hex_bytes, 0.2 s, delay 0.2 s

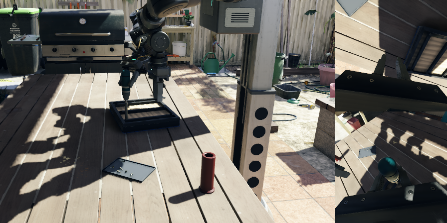R -165 344 1275, -34 63 -70, -90 -1 43, 36. L -31 363 1160, 0 100 0, -35 0 94, 28. Base. Camera 543, 1 34 94, 100 -2 0

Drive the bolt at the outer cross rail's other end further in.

8047F6806800800800FF0800800800800800800BDD800800800
